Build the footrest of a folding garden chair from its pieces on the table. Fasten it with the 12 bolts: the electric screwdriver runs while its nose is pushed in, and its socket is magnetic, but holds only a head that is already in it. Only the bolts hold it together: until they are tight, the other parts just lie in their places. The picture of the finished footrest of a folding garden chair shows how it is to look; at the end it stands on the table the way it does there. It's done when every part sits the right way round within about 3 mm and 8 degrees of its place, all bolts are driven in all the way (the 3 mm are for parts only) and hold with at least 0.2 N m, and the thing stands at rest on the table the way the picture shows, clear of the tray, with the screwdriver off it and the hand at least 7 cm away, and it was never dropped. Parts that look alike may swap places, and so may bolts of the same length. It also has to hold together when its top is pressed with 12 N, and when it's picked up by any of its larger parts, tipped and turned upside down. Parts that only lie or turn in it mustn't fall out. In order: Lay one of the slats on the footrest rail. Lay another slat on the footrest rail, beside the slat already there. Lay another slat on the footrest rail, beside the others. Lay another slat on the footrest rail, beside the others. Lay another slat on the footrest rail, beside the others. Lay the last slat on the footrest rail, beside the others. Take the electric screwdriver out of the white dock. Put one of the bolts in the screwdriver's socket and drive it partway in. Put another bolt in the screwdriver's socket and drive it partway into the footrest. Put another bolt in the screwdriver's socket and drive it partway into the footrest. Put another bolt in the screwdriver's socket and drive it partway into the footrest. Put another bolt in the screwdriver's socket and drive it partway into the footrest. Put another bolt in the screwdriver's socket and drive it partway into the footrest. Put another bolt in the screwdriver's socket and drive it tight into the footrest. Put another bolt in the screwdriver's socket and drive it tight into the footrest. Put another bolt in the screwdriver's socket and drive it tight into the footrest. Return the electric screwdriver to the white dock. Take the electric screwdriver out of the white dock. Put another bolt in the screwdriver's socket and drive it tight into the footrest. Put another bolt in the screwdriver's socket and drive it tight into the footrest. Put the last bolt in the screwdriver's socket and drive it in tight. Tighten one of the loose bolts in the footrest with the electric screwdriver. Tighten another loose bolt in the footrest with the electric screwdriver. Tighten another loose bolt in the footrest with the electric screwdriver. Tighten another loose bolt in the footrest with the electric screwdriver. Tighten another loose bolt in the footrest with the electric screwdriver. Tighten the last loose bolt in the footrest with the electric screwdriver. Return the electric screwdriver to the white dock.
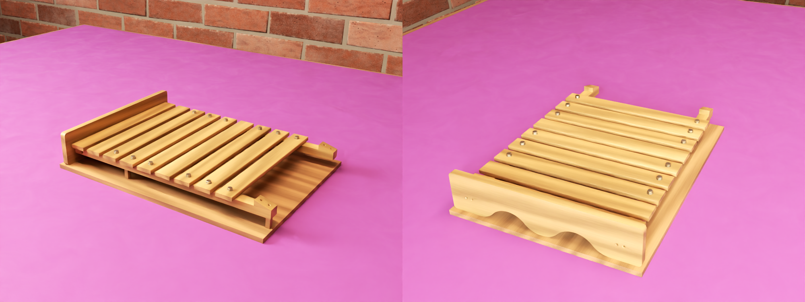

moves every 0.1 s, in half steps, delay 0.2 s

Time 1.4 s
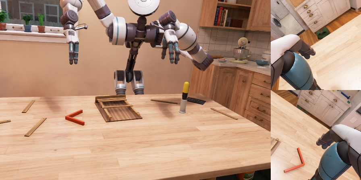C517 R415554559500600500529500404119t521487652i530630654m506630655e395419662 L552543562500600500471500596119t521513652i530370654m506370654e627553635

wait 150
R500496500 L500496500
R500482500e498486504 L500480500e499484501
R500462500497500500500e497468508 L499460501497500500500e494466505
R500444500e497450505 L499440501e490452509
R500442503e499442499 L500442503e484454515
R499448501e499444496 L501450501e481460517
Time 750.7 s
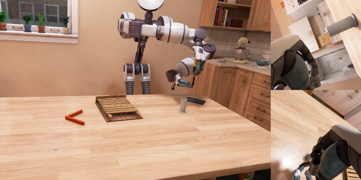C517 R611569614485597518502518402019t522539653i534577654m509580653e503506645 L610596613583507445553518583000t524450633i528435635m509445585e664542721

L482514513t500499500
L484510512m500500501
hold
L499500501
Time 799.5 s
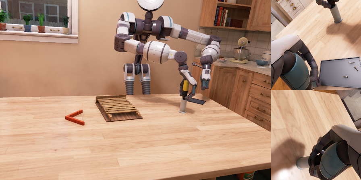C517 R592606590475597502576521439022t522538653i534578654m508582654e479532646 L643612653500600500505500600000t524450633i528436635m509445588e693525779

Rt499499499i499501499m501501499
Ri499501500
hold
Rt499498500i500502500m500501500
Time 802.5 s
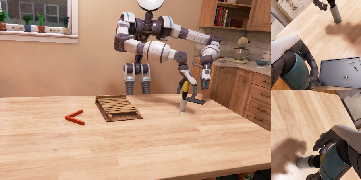C517 R592605590475597502576521439069t521513653i534603654m509603654e479532646 L643612653500600500505500600000t524450633i528436635m509445588e693525778

R500492500
R501480499
R501458499e498474494
R501436501
R501420501
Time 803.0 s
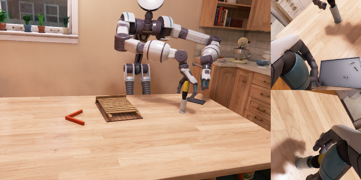C517 R592602590475597502576521439069t521513653i534603654m509603654e479530645 L643612653500600500505500600000t524450633i528436635m509445588e693525779

R503416503
R501418501e498456491
R500416497
R500418497
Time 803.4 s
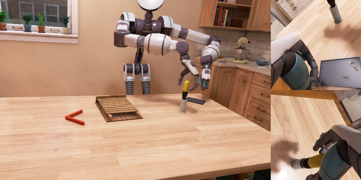C517 R592585590475597502576521439069t521513653i534603654m509603654e478522643 L643612653500600500505500600000t524450633i528436635m509445588e693525778

R500418500
R499432501
R499450501e500470497
R499476501
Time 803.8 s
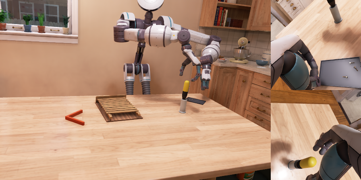C517 R592569590475597502576520439069t521513653i534603654m509603654e477514642 L643612653500600500505500600000t524450633i528436635m509445588e693525778

hold
R499498499
hold
hold
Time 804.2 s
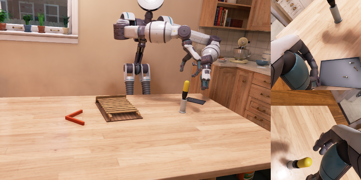C517 R592566590475597502576521439069t521513653i534603654m509603654e477512642 L643612653500600500505500600000t524450633i528436635m509445588e693525778

hold
R501502501
hold
R500500500
R500490500t500496500i500503500m500504500
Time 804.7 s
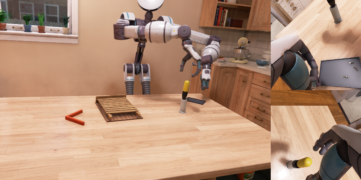C517 R592566590475597502576521439069t521513653i534603654m509603654e477512642 L643612653500600500505500600000t524450633i528436635m509445588e693525779

R500476497t500493500i500507500m500507500
R499474490498496491500t500490500i500510500m500510500
R497484479495490483500t500489500i500511500m500511500
R493520471496494480500t500491500i500509500m500509500
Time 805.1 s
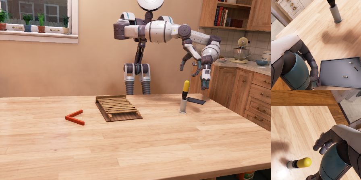C517 R592563590475597502576521439079t521509653i534608654m509608654e476510642 L643612653500600500505500600000t524450633i528436635m509445588e693525778

R492552470500504482500t500494500
R496564480502508487500e481538503
R497548487
R500524497
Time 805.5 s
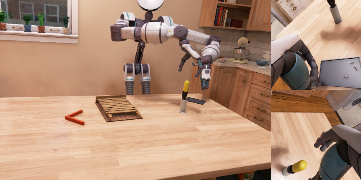C517 R591568584488599500579510440099t521498653i534618654m510618654e471518643 L642612653500600500505500600000t524450633i528436635m509445588e693525779

hold
hold
hold
hold
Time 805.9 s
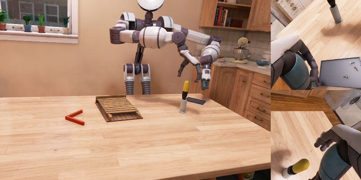C517 R591573584489599500579509439100t521498653i534618654m510618654e470519643 L643612653500600500505500600000t524450633i528436635m509445588e693525779

hold
R500500500
hold
hold
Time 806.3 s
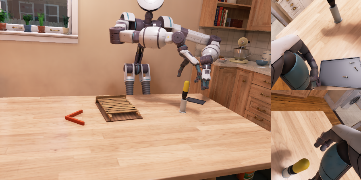C517 R591573583489599500579509439100t521498653i534618654m510618654e470519643 L643612653500600500505500600000t524450633i528436635m509445588e693525779

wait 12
Rt500501500i500499500
R501506501t500505500i500495500m500496500
R505514506504500502500t500508500i500492500m500493500
R508532512508500503500t500510500i500490500m500490500
R510548515510500505500t500511500i500489500m500489500
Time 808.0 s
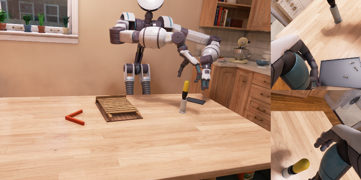C517 R591574584489599501579509439092t521502653i534614654m509615654e471520643 L643612653500600500505500600000t524450633i528436635m509445588e693525779

R506562513508500503500t500511500i500489500m500489500
R502564509t500511500i500489500m500488500
R497564505t500510500i500490500m500489500e500526506
R497564505t500508500i500495500m500495500
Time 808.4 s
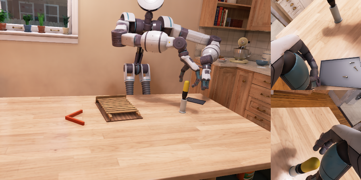C517 R593585587487599507578515440066t521515653i534600654m509601654e474525644 L643612653500600500505500600000t524450633i528436635m509445588e693525779

R497564505t500502500i500496500m500496500
R498564507t500502500
R498554504m500498500
R499540501t501509499i499495500m499495499
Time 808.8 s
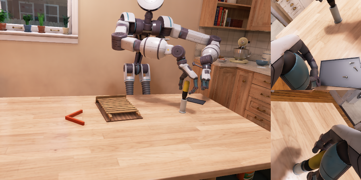C517 R592598588487599507578515440053t521521653i534594654m509594654e474531645 L643612653500600500505500600000t524450633i528436635m509445588e693525778

R497528500t501515498i499492499m499492498
R499522501t500499500i500501500m500501500
R499516501t499494501
hold
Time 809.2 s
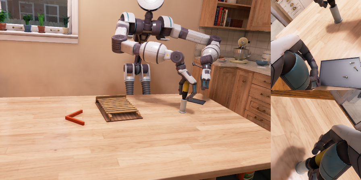C517 R592605588487599506578514440037t522531652i533588654m509588653e474535646 L643612653500600500505500600000t524450633i528436635m509445588e693525778

hold
Rt500503500i500498500m500498500
Rt500507500i500496500m500495500
Ri500496500
Rt500505500i500496500m500495500
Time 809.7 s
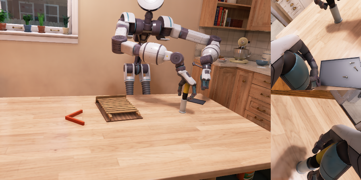C517 R592606588487599506578514440048t521524653i534592654m509592654e474535647 L643612653500600500505500600000t524450633i528436635m509445588e693525779

Rt500503500i500496500m500495500
Ri500496500
Rt501506499
Rt501513497i499495499m500495498
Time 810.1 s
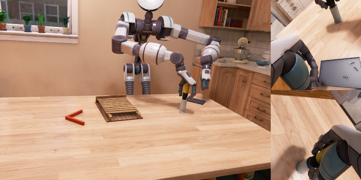C517 R592606588487599506578514440036t521530653i534587654m509586654e474535647 L643612653500600500505500600000t524450633i528436635m509445588e693525779

Rt501515497i499494499m500494498
Rt502520494i499490498m499490497
Rt502522493i499490497m499490496
Rt502522493i499489497m499489496
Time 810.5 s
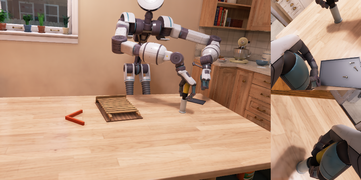C517 R592606588487599506578514440026t522537652i533584654m509583653e474535647 L643612653500600500505500600000t524450633i528436635m509445588e693525778

Rt502522493
hold
Rm500490497
hold
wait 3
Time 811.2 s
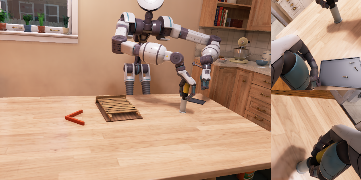C517 R592606588487599506578514440025t522537652i533583654m509582654e474535647 L643612653500600500505500600000t524450633i528436635m509445588e693525778

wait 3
R500490500
R500480500e499482496
R500458500
R500436500
R500422500t501522493
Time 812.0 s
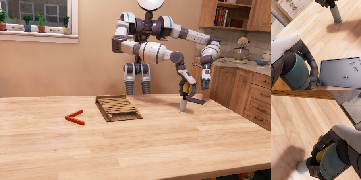C517 R592602588487599506578514440025t522537652i533583654m509582654e474533646 L643612653500600500505500600000t524450633i528436635m509445588e693525779

R500418500
R499418499e496458490
R499422499
R500438500t502522493
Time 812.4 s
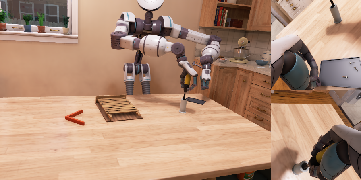C517 R592587588487599506578514440025t522537652i533583654m509582654e472526644 L643612653500600500505500600000t524450633i528436635m509445588e693525778

R499458501
R479474497503502500500
R454476493503506497500
R421482487503512495500e425494503
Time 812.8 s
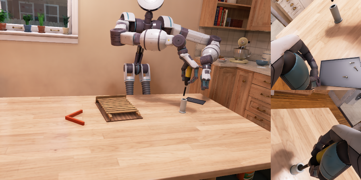C517 R591577588487599507578514439025t522537652i534583654m509582654e471522644 L643612653500600500505500600000t524450633i528436635m509445588e693525779

R400488487505514493500
R388492485505516493500
R385498485505516493500e398502518
R386502483504516496500
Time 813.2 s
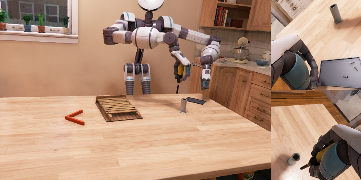C517 R572575586492599510573513433025t522537652i534583654m509582654e453522645 L643612653500600500505500600000t524450633i528436635m509445588e693525779

R389504484503514497500
R389510486501514499500e409502527
R385510485500514500500
R385508485500514500500
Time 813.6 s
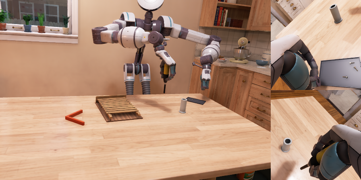C517 R550576583496599512566512426025t522537652i534583654m509582654e434522651 L643612653500600500505500600000t524450633i528436635m509445588e693525779

R388504482499514501500e421494535
R389508481499514501500
R389512481497514503500
R386516483497516503500e431494540
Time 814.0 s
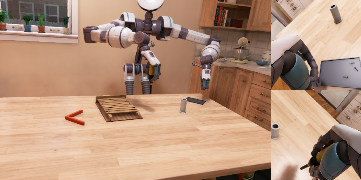C517 R527578580497599511558511419025t522537652i534583654m509582654e417522658 L643612653500600500505500600000t524450633i528436635m509445588e693525779

R388516485496516504500
R388520485497516505500
R390528485495518507500e445496538
R398532484494518508500
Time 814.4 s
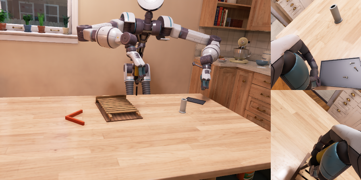C517 R504582577495599509549510413025t522537652i534583654m509582654e404521667 L643612653500600500505500600000t524450633i528436635m509445588e693525778

R411536488492518509500
R438534494495512507500
R463526495
R485514498499500501500
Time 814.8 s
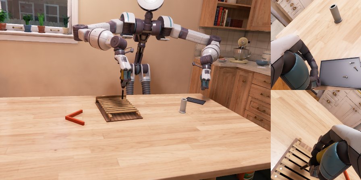C517 R486589575491599506537509408025t522537652i534583654m509582654e396521673 L643612653500600500505500600000t524450633i528436635m509445588e693525779

hold
R501498501499500501500
hold
hold
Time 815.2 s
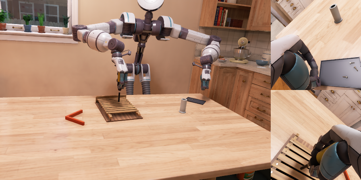C517 R484591574491599505537509408025t522537652i534583654m509582654e395522674 L643612653500600500505500600000t524450633i528436635m509445588e693525779

hold
R500498500
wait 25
R500500500
R497504497499500499500
R496512493i498489497
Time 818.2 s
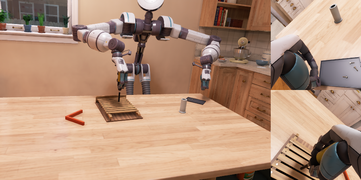C517 R484591574490599505537508408025t522537652i534583654m509582654e395522674 L643612653500600500505500600000t524450633i528436635m509445588e693525779

R495518488497500497500
R497520487497500497500e501502499
R498518494
R501514499
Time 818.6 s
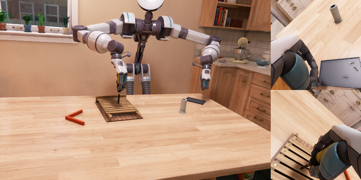C517 R483595572492600504537507407025t522537652i533583654m509582654e395523674 L643612653500600500505500600000t524450633i528436635m509445588e693525778

hold
R500500500
hold
hold
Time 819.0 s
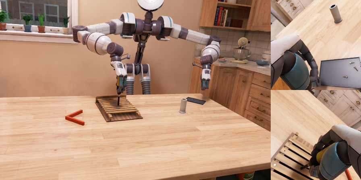C517 R483597572492600504537506407025t522537652i533583654m509582654e396524674 L643612653500600500505500600000t524450633i528436635m509445588e693525779

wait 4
R501500501
R501504501
R500506503
R499506501
R500506500
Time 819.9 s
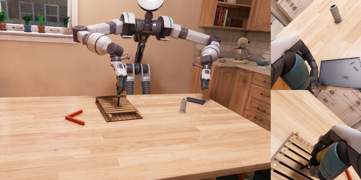C517 R483598572492600504537506407025t522537652i533583654m509582654e396524674 L643612653500600500505500600000t524450633i528436635m509445588e693525779

R500508500
R500498500
hold
hold
